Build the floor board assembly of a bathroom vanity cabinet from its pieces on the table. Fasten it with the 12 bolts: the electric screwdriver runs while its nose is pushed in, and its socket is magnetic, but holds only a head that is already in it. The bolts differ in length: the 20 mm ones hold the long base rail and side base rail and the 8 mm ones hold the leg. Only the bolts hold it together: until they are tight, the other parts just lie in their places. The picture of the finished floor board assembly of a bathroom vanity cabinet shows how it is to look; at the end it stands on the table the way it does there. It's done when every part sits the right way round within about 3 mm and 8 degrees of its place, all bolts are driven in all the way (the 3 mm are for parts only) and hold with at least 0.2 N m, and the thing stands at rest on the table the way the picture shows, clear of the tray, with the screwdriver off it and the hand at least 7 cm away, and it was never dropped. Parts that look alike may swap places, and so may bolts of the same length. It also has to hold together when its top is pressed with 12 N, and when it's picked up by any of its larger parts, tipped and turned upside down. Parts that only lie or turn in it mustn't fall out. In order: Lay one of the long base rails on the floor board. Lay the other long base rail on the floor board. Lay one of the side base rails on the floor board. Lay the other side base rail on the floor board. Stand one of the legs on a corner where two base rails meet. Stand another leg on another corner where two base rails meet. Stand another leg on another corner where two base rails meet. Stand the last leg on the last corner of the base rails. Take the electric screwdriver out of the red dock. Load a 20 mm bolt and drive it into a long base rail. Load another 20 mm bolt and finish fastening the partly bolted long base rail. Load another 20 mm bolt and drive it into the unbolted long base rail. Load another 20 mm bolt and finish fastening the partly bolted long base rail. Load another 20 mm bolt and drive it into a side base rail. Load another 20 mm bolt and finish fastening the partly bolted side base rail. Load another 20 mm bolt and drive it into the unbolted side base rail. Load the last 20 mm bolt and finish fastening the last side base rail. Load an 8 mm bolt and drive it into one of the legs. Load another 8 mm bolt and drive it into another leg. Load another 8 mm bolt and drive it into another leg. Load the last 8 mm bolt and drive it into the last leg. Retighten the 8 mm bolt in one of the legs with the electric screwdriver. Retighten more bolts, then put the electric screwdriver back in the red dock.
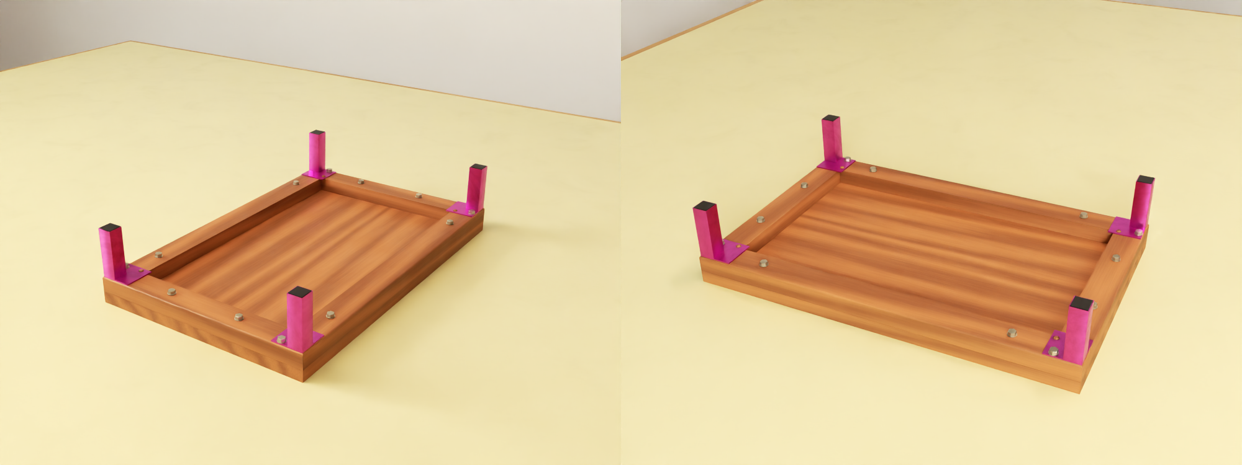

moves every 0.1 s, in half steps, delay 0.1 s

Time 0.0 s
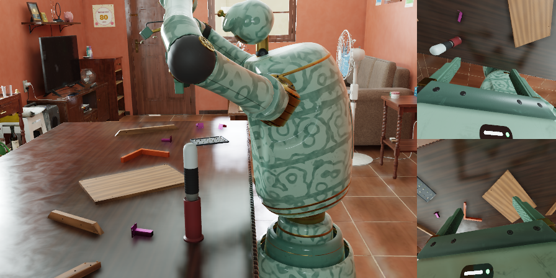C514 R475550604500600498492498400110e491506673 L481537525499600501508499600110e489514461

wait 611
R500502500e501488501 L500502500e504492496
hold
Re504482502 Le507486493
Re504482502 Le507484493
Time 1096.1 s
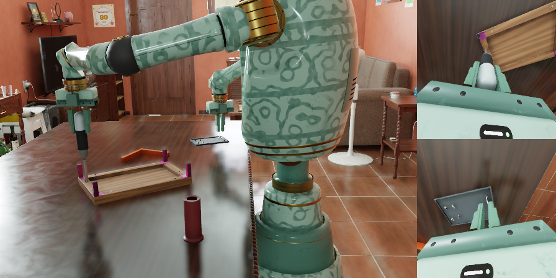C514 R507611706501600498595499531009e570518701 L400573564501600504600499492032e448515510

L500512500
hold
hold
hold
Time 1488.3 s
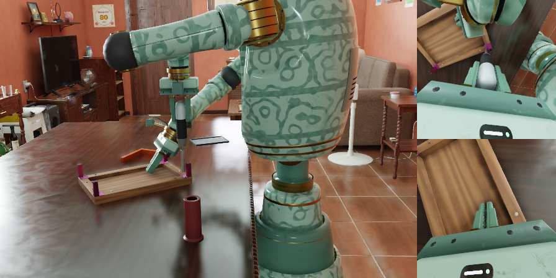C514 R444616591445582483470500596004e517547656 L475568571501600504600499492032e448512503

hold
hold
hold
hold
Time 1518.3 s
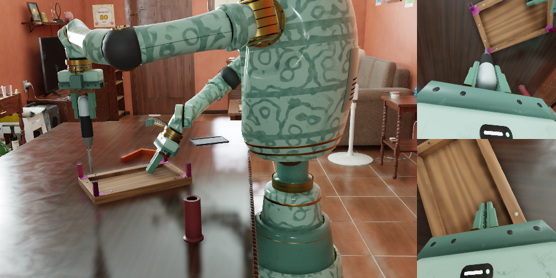C514 R444616591445582483470500596004e517547656 L410557545502600504600499492032e452509486

L471494572
L470496574
L470494574
L470494577
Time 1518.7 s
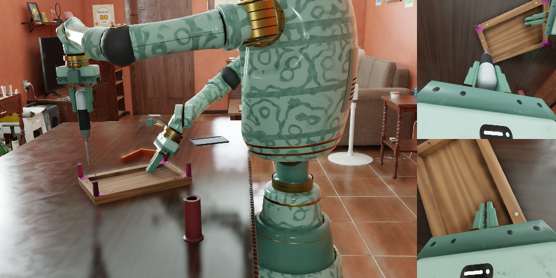C514 R444616591445582483470500596004e517547656 L404556560502600504600498492032e448508503

L468496572
L473504563
L481514547
L489528529
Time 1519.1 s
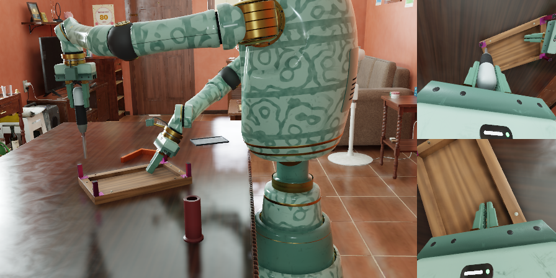C514 R444616591445582483470500596004e517547656 L397556576502600504600498492032e448507524

L494536514
L498540504
L500534500
L501526499
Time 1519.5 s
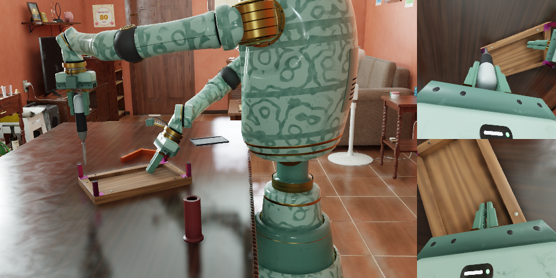C514 R444616591445582483470500596004e517547656 L396564580502600504600499492032e449509531

L500514500
L500504500
hold
hold
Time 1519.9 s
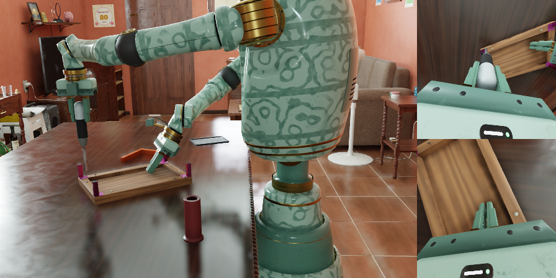C514 R444616591445582483470500596004e517547656 L396568580501600504600499492032e450511532

hold
hold
hold
hold
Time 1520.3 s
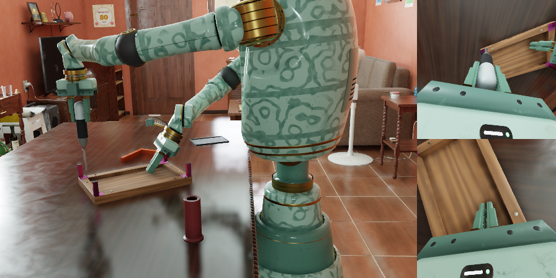C514 R444616591445582483470500596004e517547656 L396568580501600504600499492032e450511532

hold
hold
hold
hold
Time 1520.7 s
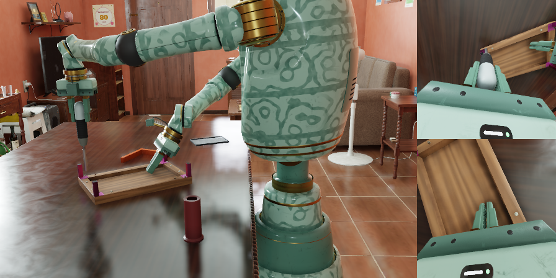C514 R444616591445582483470500596004e517547656 L396568580501600504600499492032e450511532

hold
hold
hold
hold
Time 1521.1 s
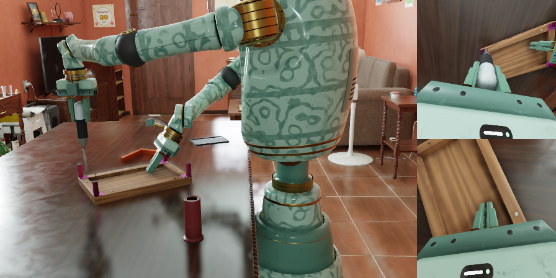C514 R444616591445582483470500596004e517547656 L396568580501600504600499492032e450511532

hold
hold
hold
hold
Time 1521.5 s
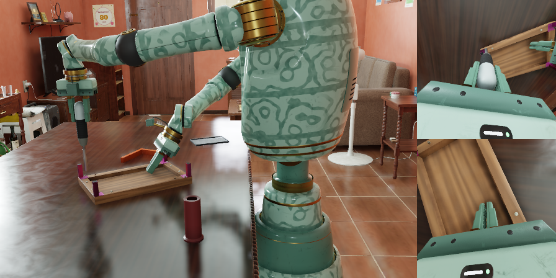C514 R444616591445582483470500596004e517547656 L396568580501600504600499492032e450511532

hold
hold
hold
hold
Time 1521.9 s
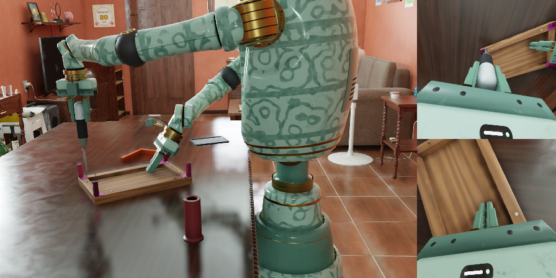C514 R444616591445582483470500596004e517547656 L396568580501600504600499492032e450511532

hold
hold
hold
hold
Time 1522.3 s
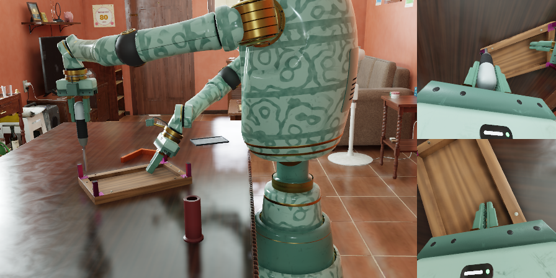C514 R444616591445582483470500596004e517547656 L396568580501600504600499492032e450511532

hold
hold
hold
hold
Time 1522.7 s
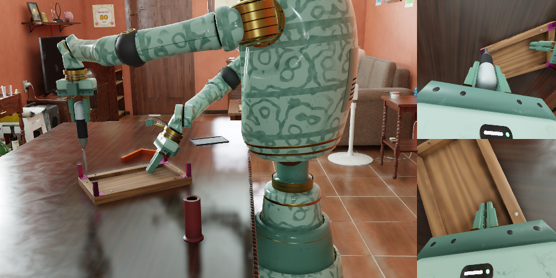C514 R444616591445582483470500596004e517547656 L396568580501600504600499492032e450511532

hold
hold
hold
hold
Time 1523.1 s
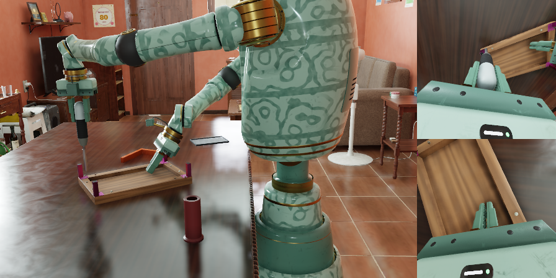C514 R444616591445582483470500596004e517547656 L396568580501600504600499492032e450511532

hold
hold
hold
hold
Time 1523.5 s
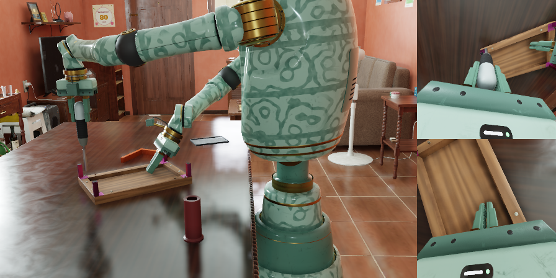C514 R444616591445582483470500596004e517547656 L396568580501600504600499492032e450511532

hold
hold
hold
hold
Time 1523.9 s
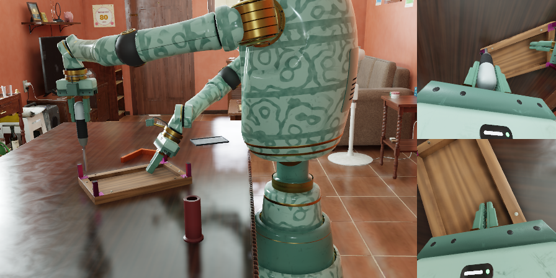C514 R444616591445582483470500596004e517547656 L396568580501600504600499492032e450511532

hold
hold
hold
hold
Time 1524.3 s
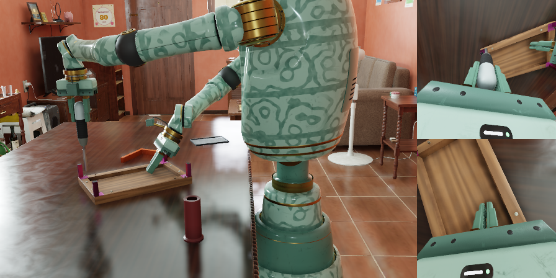C514 R444616591445582483470500596004e517547656 L396568580501600504600499492032e450511532

hold
hold
hold
hold
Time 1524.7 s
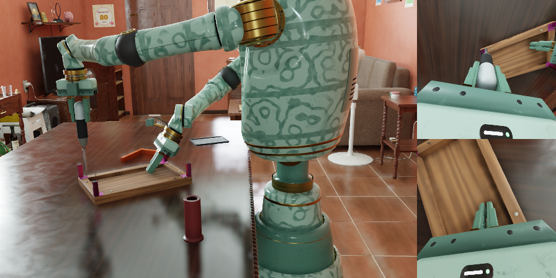C514 R444616591445582483470500596004e517547656 L396568580501600504600499492032e450511532

hold
hold
hold
hold
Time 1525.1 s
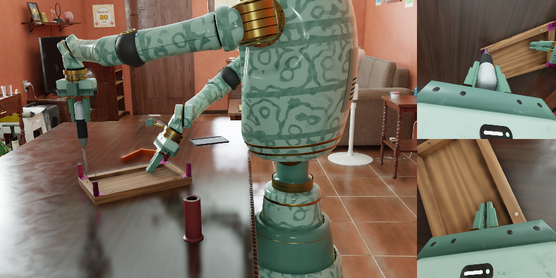C514 R444616591445582483470500596004e517547656 L396568580501600504600499492032e450511532

hold
hold
hold
hold
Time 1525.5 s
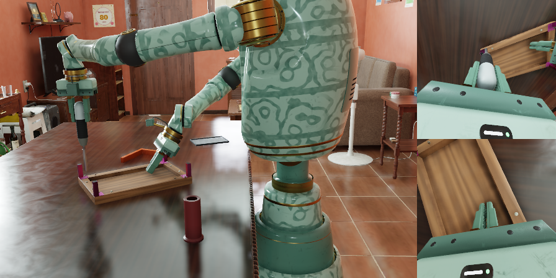C514 R444616591445582483470500596004e517547656 L396568580501600504600499492032e450511532

hold
hold
hold
hold
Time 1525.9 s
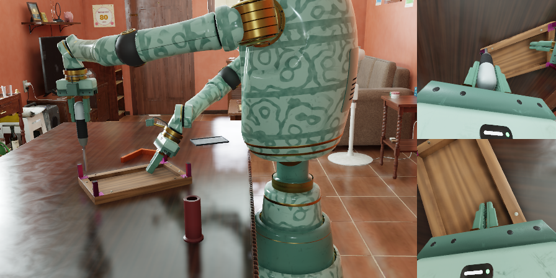C514 R444616591445582483470500596004e517547656 L396568580501600504600499492032e450511532

hold
hold
hold
hold
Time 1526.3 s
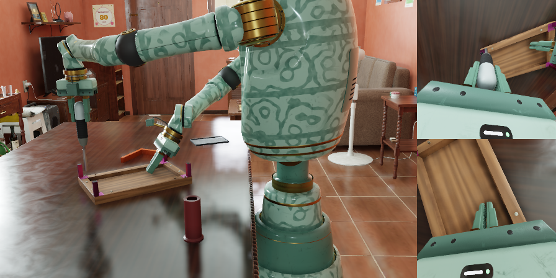C514 R444616591445582483470500596004e517547656 L396568580501600504600499492032e450511532

hold
hold
hold
hold
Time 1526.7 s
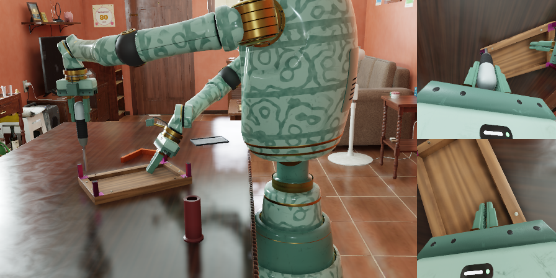C514 R444616591445582483470500596004e517547656 L396568580501600504600499492032e450511532

hold
hold
hold
hold
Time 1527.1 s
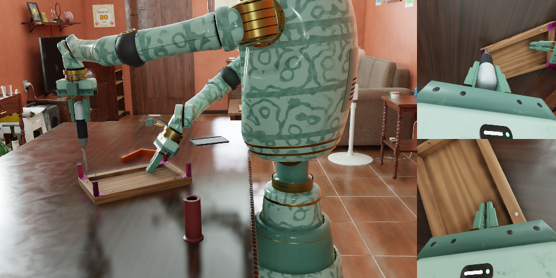C514 R444616591445582483470500596004e517547656 L396568580501600504600499492032e450511532

hold
hold
hold
hold
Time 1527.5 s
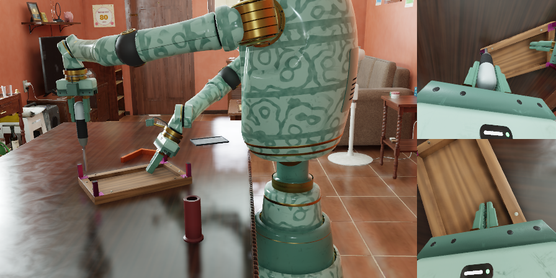C514 R444616591445582483470500596004e517547656 L396568580501600504600499492032e450511532

hold
hold
hold
hold
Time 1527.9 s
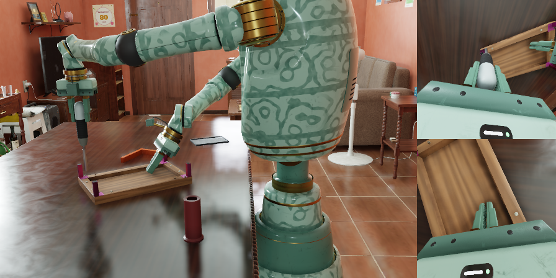C514 R444616591445582483470500596004e517547656 L396568580501600504600499492032e450511532

hold
hold
hold
hold
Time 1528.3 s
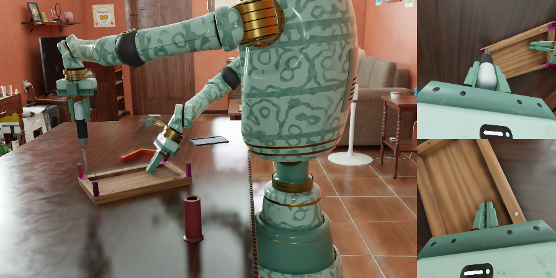C514 R444616591445582483470500596004e517547656 L396568580501600504600499492032e450511532

hold
hold
hold
hold
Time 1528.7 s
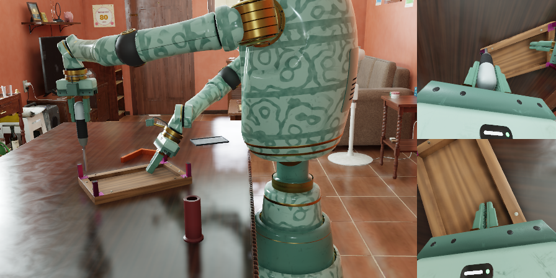C514 R444616591445582483470500596004e517547656 L396568580501600504600499492032e450511532

hold
hold
hold
hold
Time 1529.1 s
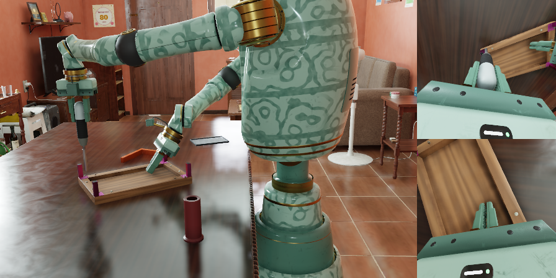C514 R444616591445582483470500596004e517547656 L396568580501600504600499492032e450511532

hold
hold
hold
hold
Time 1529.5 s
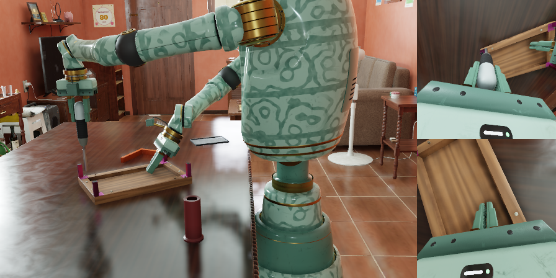C514 R444616591445582483470500596004e517547656 L396568580501600504600499492032e450511532

hold
hold
hold
hold
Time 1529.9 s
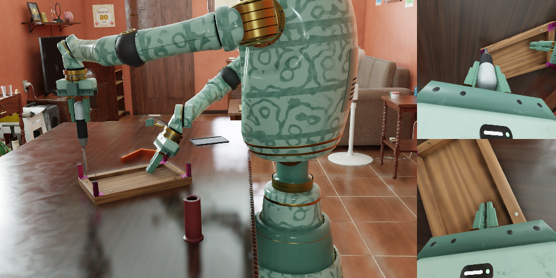C514 R444616591445582483470500596004e517547656 L396568580501600504600499492032e450511532

hold
hold
hold
hold
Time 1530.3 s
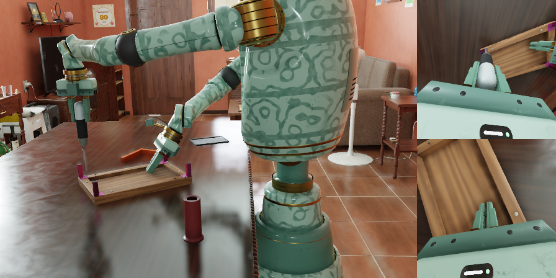C514 R444616591445582483470500596004e517547656 L396568580501600504600499492032e450511532

hold
hold
hold
hold
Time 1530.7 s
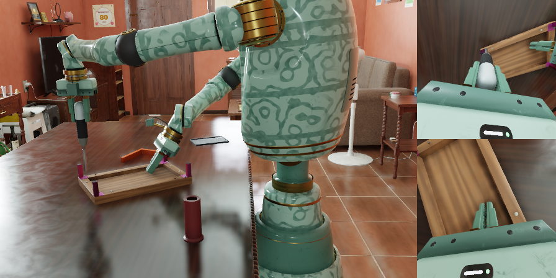C514 R444616591445582483470500596004e517547656 L396568580501600504600499492032e450511532

hold
hold
hold
hold
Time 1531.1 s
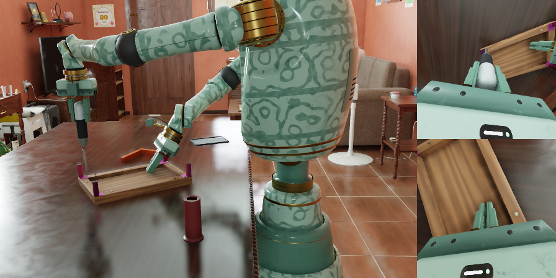C514 R444616591445582483470500596004e517547656 L396568580501600504600499492032e450511532

hold
hold
hold
hold
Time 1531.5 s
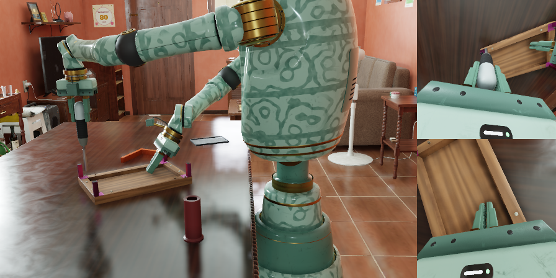C514 R444616591445582483470500596004e517547656 L396568580501600504600499492032e450511532

hold
L500500497
L499504496
L496508493
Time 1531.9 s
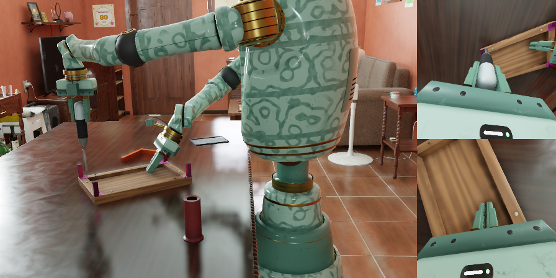C514 R444616591445582483470500596004e517547656 L396568580501600504600499492032e450511531

L495508494
L496506496
L499504499
L500502500
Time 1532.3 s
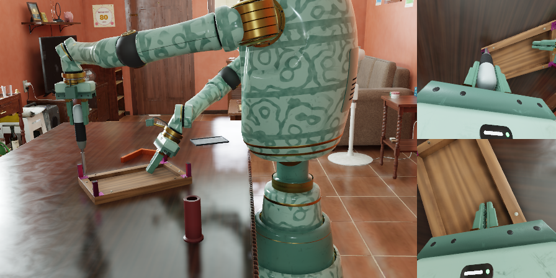C514 R444616591445582483470500596004e517547656 L395570579502600504600499492032e450512532

L500500500
hold
hold
hold
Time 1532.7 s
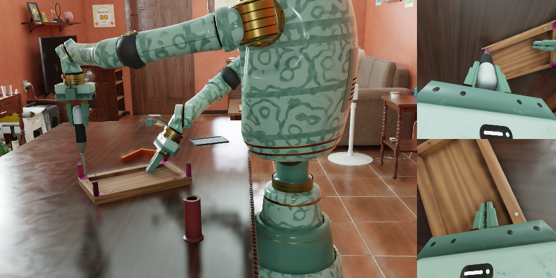C514 R444616591445582483470500596004e517547656 L394571579501600504600499492032e450513532

hold
hold
hold
hold
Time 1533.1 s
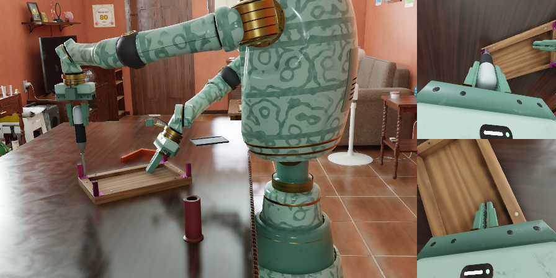C514 R444616591445582483470500596004e517547656 L394571579501600504600499492032e450513532

hold
hold
hold
L500500500
